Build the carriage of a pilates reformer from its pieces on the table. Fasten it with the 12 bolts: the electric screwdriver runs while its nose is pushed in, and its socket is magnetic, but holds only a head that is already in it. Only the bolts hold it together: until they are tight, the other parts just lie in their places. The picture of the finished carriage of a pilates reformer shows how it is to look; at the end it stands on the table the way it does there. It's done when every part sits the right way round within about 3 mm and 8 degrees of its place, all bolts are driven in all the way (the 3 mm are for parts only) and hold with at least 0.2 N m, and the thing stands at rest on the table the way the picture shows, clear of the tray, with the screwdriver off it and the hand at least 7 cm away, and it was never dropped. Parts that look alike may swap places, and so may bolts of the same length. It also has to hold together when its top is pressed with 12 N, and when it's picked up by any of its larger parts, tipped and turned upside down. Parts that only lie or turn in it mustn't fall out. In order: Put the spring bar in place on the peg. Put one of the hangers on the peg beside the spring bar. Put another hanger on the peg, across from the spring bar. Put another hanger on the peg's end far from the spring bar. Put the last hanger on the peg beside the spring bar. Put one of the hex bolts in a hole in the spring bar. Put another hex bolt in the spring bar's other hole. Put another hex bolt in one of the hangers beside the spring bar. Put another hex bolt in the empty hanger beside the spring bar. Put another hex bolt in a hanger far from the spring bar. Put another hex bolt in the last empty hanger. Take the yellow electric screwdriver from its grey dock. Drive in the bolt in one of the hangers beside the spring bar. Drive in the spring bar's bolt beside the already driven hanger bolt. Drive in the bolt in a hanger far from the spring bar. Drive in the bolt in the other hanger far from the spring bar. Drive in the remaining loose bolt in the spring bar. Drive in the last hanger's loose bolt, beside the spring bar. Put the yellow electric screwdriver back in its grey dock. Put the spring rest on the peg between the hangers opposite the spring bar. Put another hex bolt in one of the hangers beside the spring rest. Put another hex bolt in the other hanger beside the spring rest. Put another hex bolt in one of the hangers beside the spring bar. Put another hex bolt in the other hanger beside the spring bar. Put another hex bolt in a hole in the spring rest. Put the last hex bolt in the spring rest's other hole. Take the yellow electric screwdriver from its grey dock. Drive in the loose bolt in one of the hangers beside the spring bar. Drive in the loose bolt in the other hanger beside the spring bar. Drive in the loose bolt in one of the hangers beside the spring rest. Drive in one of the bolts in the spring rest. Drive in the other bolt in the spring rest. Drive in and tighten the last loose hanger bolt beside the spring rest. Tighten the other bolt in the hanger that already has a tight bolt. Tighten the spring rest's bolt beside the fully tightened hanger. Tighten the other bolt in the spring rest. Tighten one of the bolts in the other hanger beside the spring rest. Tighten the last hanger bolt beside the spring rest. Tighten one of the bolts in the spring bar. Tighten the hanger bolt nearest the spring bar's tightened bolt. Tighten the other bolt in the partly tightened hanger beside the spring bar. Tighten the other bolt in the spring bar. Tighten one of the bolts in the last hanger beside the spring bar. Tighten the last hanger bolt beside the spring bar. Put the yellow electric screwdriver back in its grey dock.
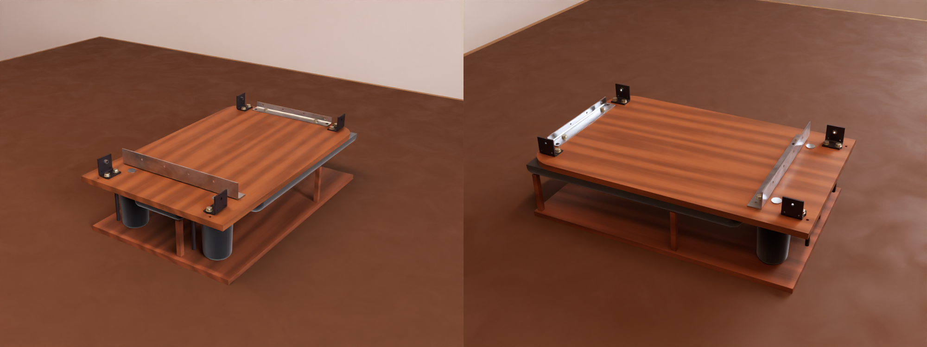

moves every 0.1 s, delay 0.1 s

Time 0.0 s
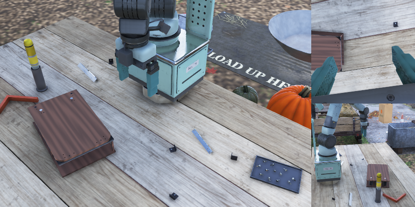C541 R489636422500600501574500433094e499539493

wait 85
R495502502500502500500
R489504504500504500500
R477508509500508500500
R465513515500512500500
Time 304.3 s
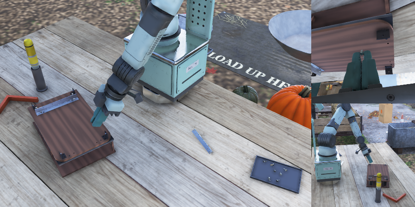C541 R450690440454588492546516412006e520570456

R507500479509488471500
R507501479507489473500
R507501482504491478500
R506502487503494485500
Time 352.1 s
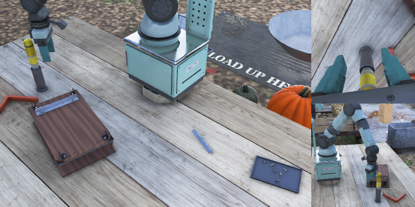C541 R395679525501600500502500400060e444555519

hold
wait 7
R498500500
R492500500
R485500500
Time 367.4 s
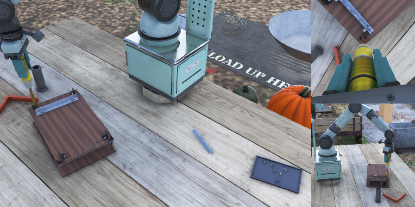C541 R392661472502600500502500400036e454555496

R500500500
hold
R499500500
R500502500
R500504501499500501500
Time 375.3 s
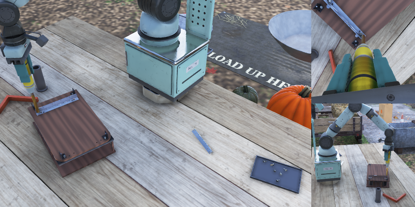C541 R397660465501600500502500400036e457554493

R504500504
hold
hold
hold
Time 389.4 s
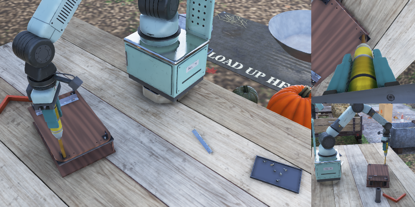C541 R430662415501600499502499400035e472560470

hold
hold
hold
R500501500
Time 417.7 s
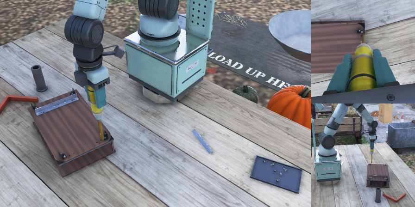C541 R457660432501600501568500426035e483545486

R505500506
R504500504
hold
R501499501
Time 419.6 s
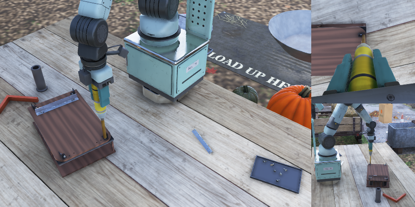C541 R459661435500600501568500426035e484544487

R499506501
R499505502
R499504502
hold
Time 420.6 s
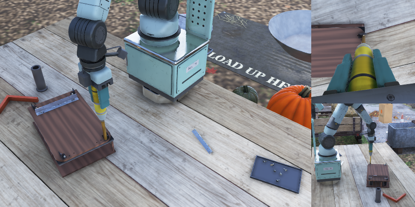C541 R459662434502600499568498426035e483545487

R499504501
hold
hold
R499502503
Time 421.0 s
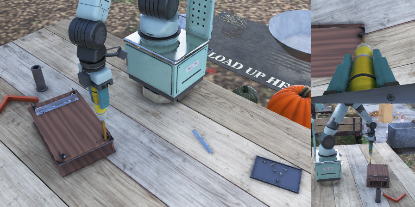C541 R459663434502600500568498426035e483545486

R499501503
R499500502
R499500502
hold
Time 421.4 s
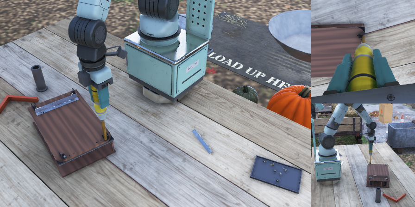C541 R459662434502600499568498426035e483545487

R499501502
hold
hold
hold
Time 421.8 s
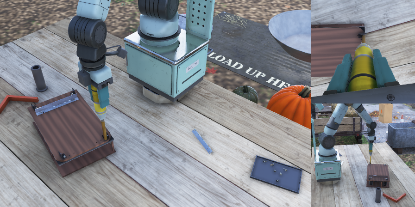C541 R459662434502600499568498426035e483545487

hold
hold
hold
hold
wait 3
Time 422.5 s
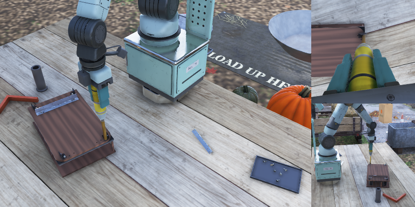C541 R459662434502600499568498426035e483545487

R499500502
R499498502
R499496501
R499495500
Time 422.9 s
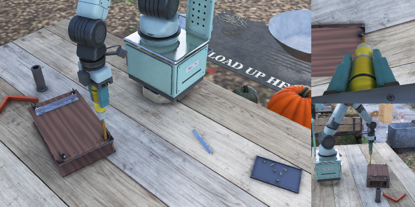C541 R459661435502600500568499426035e483545487

R498495497
R496496494
R496498493
R497499494
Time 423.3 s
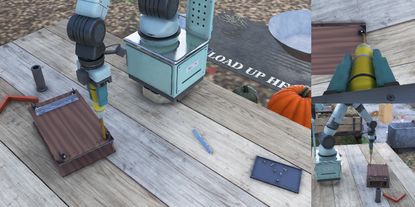C541 R458660434501600501568500426035e484545487

hold
hold
hold
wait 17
R502500502
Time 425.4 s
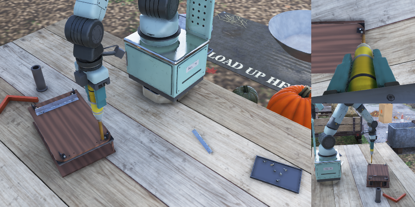C541 R457660432501600501568500426035e483545486

R503500505501500500500
R504500506
R503500505
R502500503
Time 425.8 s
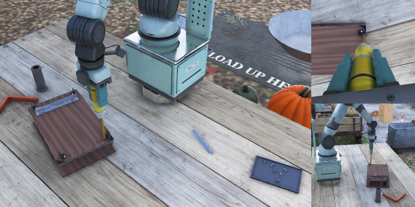C541 R459660434501600502568501426035e484545486

hold
hold
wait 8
R500501500
R500502500
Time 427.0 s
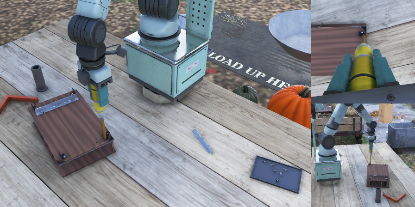C541 R459661434501600502568501426035e484545487

hold
R500501500
R500502500
R500504500
R500505500
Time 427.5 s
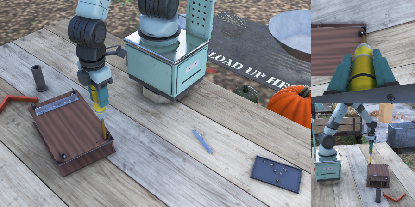C541 R459661434501600502568501426035e484545486

R500506501
R500505502
R500504502
hold
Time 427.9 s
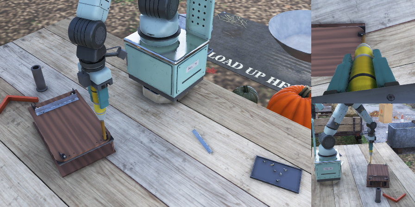C541 R459662434501600500568499426034e483545486

R500504502
hold
R500504503
hold
R499504502
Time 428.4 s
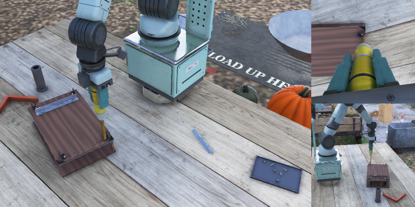C541 R459662434501600500568499426034e483545486

R500504501
hold
R500504502
hold
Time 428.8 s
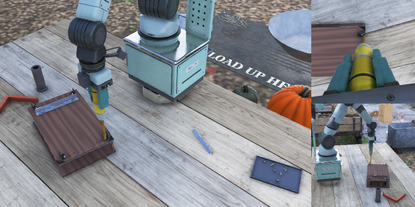C541 R459662434501600501568500426034e483545486

R500502503
R500501502
R500501502
R500501502
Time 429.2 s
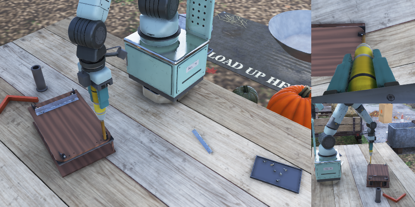C541 R459662434501600500568499426034e483545486

hold
hold
R500502502
hold
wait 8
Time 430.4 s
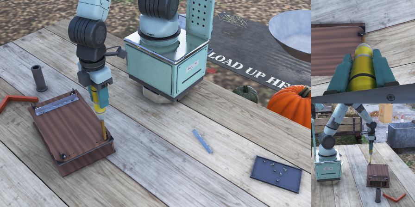C541 R459662434501600500568499426034e483545486

hold
hold
hold
hold
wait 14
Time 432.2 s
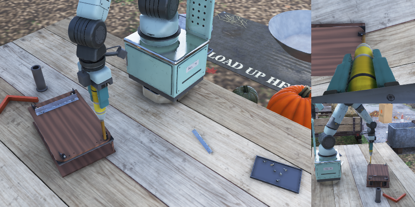C541 R459662434501600500568500426034e483545486

hold
hold
hold
hold
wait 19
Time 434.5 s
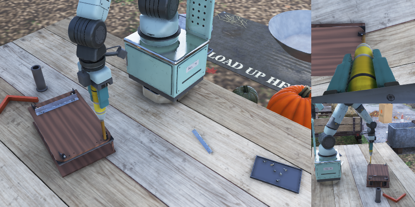C541 R459662434501600500568500426034e483545486

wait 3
R500501502
R500498502
R500497502
R500496501
R498495498
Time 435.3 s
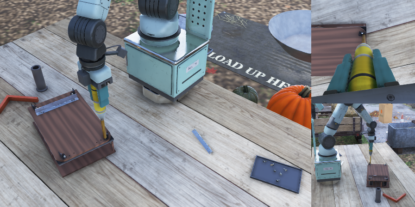C541 R459661435501600502568501426034e484545487

R495495495
R495497494499500500500
R497500495
R499500497
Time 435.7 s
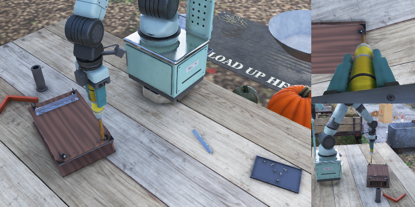C541 R458660433501600501568500426034e483545486

R500499498
hold
hold
R500499500
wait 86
R501499501
R502500504
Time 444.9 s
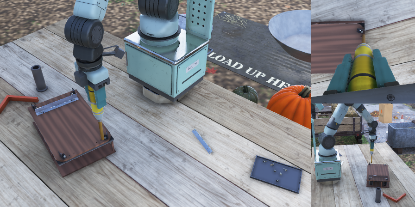C541 R457660432501600501568500426034e483545486

R503500506
R504500506
R503500504
R502500502
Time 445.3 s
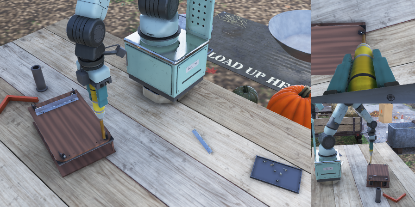C541 R459660434501600501568500426034e484545487

hold
hold
hold
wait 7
R501499499501500501500
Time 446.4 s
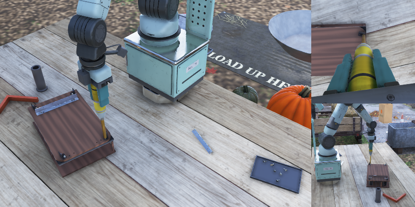C541 R459661435501600501568500426034e484545487

hold
hold
hold
hold
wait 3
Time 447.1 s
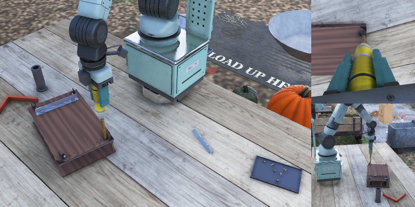C541 R459661434500600502568501426034e484545486

hold
hold
hold
hold
R500500500
R500501500
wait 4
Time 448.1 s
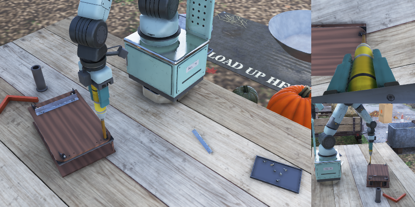C541 R459661434500600502568501426034e484545486

hold
hold
hold
hold
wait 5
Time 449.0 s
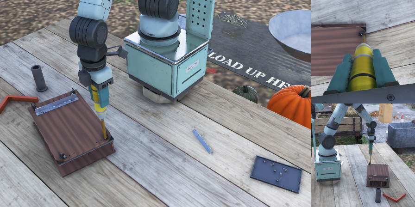C541 R459661434500600502568501426034e484545486

hold
hold
hold
hold
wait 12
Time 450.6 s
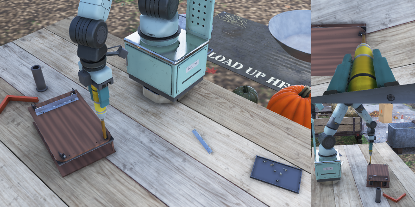C541 R459661434500600502568501426034e484545486

hold
hold
hold
hold
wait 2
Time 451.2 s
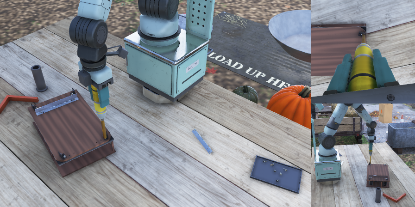C541 R459661434500600502568501426034e484545486

R500499501
R501499502499500501500
hold
hold
hold
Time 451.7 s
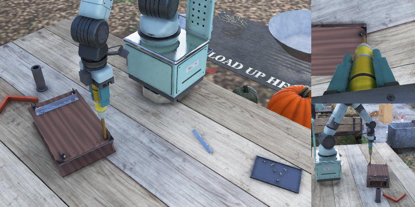C541 R460661435499600501568501426034e485544487

hold
hold
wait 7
R500500500
R500501500
